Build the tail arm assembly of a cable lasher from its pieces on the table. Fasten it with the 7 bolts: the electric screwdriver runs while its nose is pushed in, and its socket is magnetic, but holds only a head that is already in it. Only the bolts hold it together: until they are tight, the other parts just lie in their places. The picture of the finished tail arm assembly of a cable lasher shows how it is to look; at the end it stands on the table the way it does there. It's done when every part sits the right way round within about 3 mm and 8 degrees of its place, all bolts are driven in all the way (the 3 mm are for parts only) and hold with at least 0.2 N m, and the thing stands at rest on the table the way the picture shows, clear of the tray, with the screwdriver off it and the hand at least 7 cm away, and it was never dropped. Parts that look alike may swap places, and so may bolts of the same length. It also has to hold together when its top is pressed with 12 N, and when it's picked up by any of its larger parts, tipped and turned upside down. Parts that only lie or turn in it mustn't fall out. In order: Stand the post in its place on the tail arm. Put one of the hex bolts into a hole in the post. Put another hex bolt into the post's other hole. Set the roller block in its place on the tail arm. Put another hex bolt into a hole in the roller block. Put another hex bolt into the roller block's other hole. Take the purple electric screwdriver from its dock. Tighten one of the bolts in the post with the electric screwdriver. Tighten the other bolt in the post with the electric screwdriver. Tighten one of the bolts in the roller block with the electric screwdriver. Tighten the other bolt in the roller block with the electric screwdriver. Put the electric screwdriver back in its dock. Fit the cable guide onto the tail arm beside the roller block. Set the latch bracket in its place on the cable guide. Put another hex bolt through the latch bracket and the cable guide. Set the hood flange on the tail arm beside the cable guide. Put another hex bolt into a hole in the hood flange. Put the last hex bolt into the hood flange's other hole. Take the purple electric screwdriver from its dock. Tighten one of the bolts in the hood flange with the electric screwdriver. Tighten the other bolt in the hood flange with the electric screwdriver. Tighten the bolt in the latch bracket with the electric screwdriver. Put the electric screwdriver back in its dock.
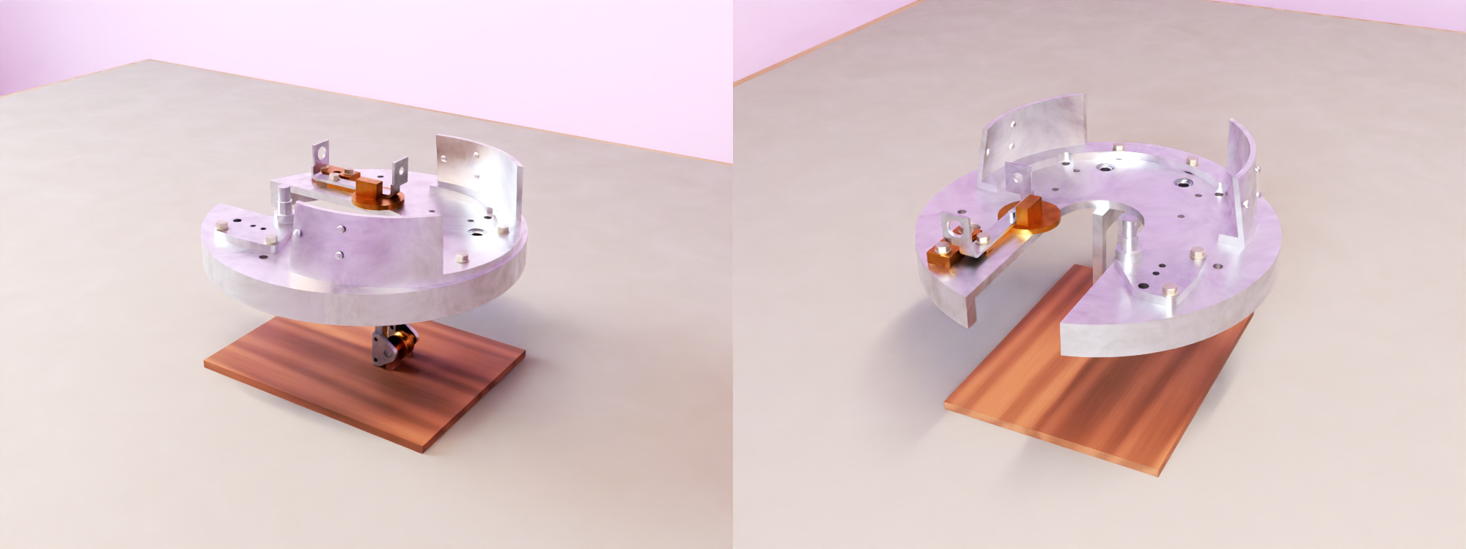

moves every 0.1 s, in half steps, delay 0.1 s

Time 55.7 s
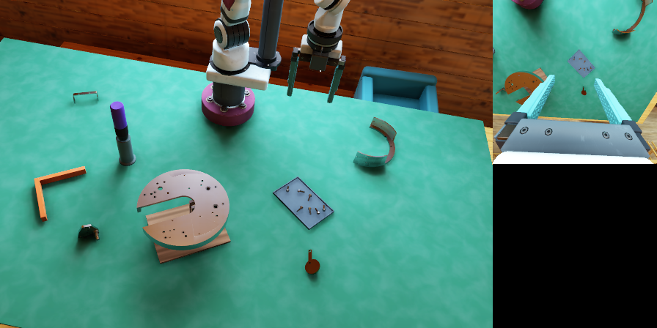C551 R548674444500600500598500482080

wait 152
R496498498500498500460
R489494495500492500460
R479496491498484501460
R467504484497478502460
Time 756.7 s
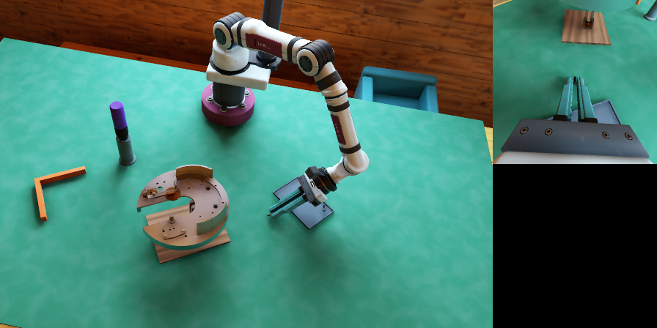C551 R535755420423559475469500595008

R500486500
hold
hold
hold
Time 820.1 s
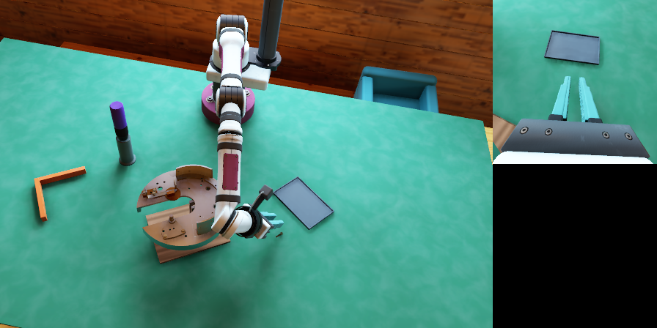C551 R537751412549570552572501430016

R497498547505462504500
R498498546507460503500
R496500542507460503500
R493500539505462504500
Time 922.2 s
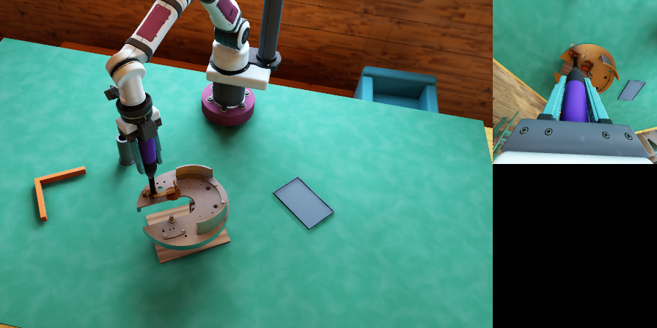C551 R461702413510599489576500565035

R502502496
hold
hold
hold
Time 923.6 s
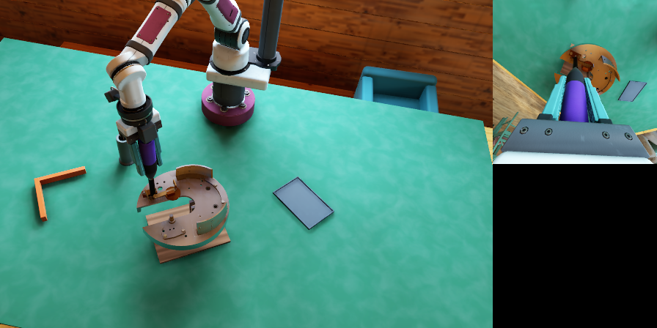C551 R461703413509599489576500565035

hold
R502504496
R502504496
R502506496
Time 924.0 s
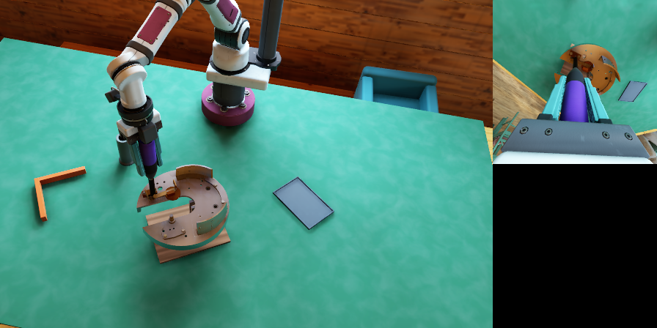C551 R461704413509599489576500565035

hold
hold
R502506496
hold
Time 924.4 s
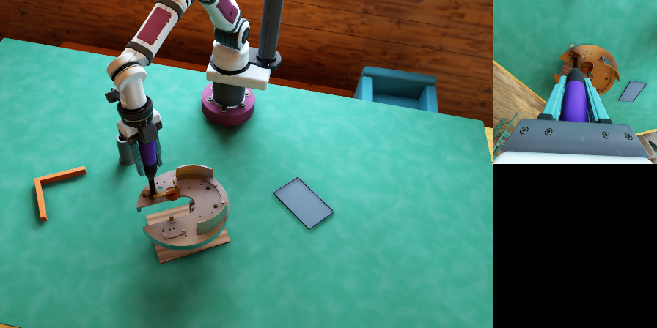C551 R461704413509599489576500565034

hold
hold
R503506498
R502508499
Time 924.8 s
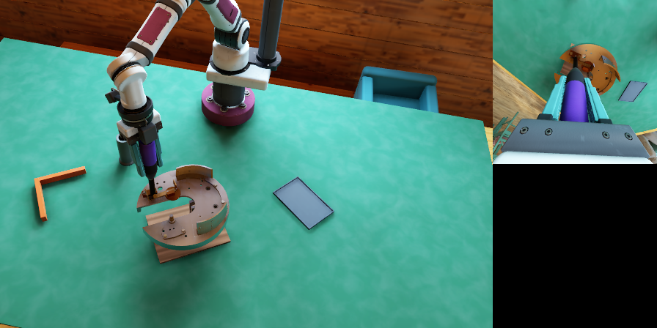C551 R461704413510599489576500565035

R500508497
hold
hold
hold
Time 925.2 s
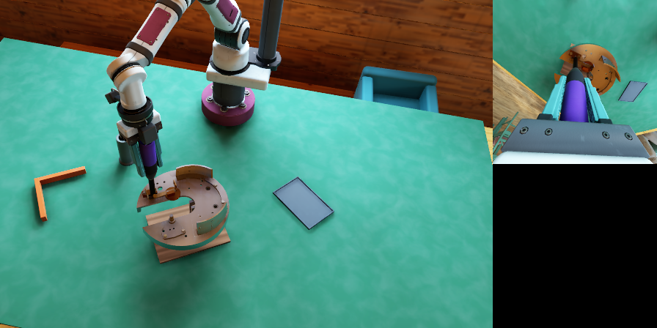C551 R461704413510599489576500565035

R500508497
hold
hold
hold
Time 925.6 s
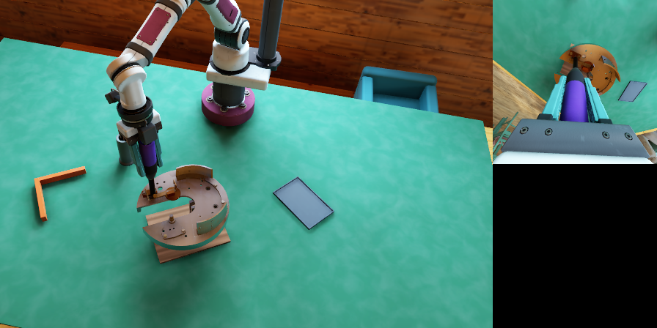C551 R461704413510599488576500565035

hold
hold
hold
R503510498
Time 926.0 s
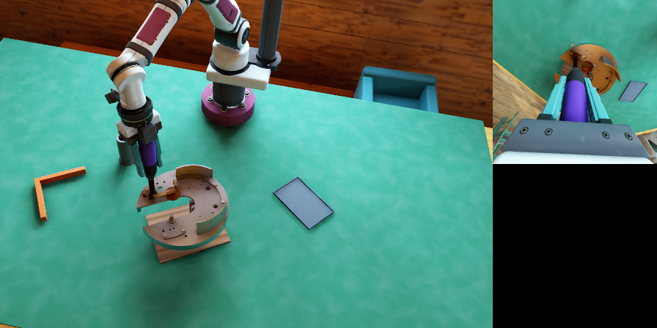C551 R461704413510599489576500565035

hold
hold
R500508497
hold
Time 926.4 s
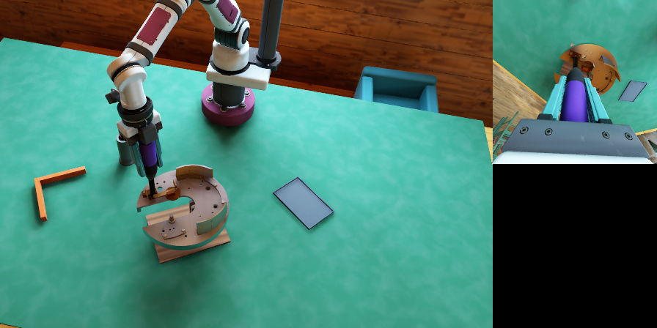C551 R461704413510599489576500565035

hold
hold
hold
hold
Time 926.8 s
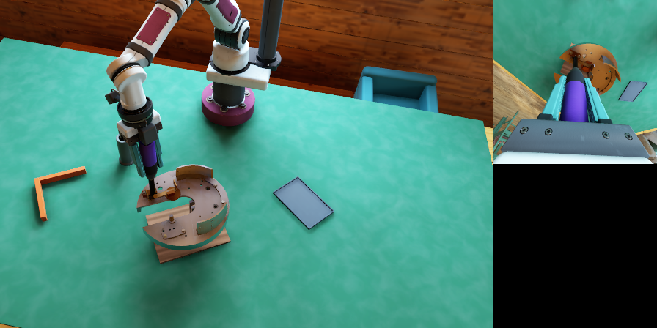C551 R461704413510599489576500565035

hold
hold
R502508499
hold
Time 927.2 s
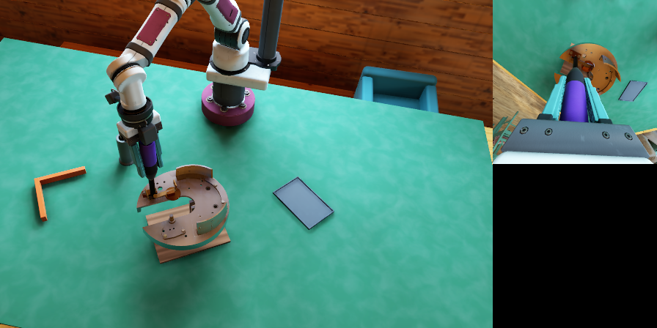C551 R461704413510599488576500565035

hold
hold
hold
hold
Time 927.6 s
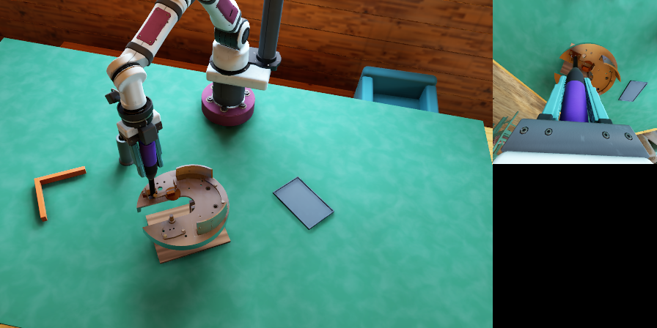C551 R461704413510599488576500565034

hold
hold
hold
hold
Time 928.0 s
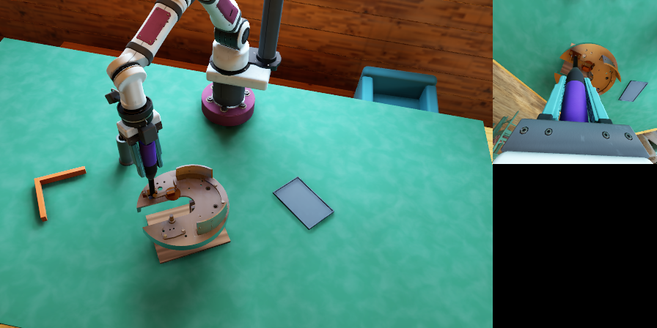C551 R461704413510599488576500565035

hold
hold
hold
hold
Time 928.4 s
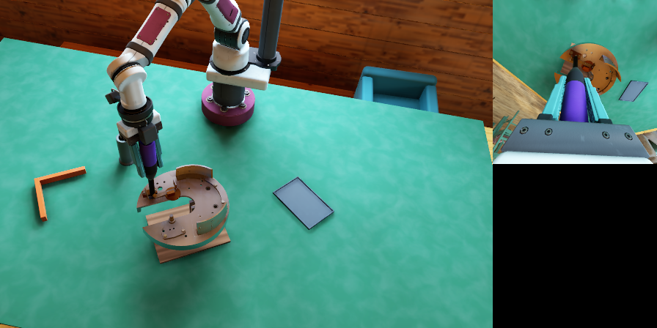C551 R461704412510599488576501565035

hold
hold
hold
hold
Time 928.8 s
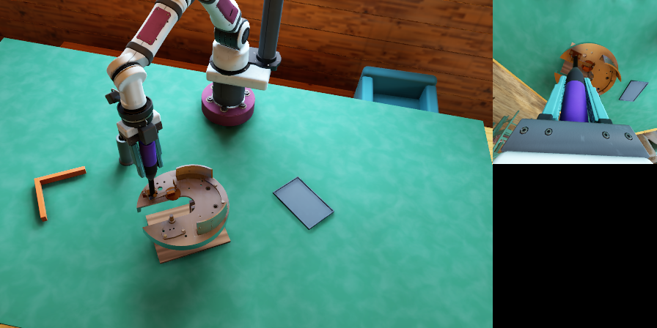C551 R461704412510599487576501565035

hold
hold
hold
R500508500
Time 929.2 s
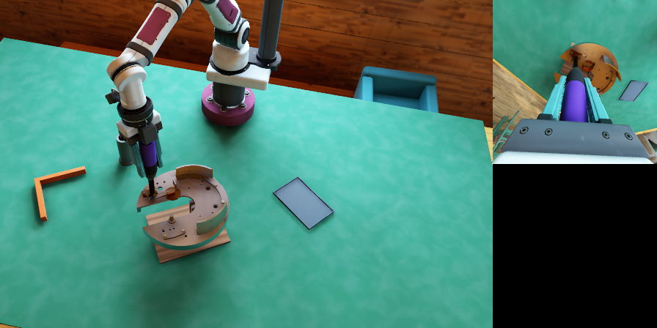C551 R461704412510599487576501565035

R500510500
hold
hold
hold
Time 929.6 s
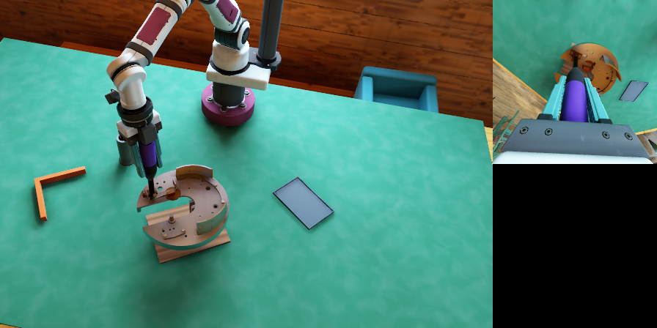C551 R461704412510599487576501565035

hold
hold
hold
hold
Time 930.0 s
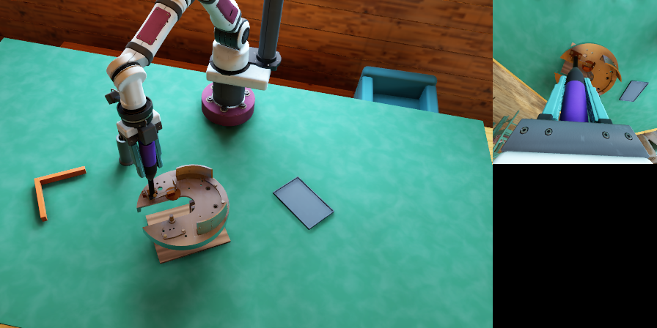C551 R461704412510599487576501565035

hold
hold
hold
hold
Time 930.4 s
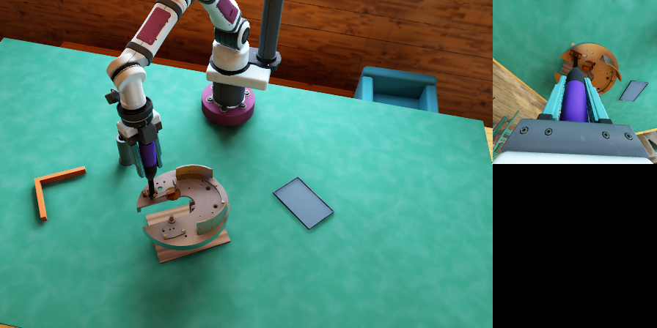C551 R461704412510599487576501565035

hold
hold
hold
hold
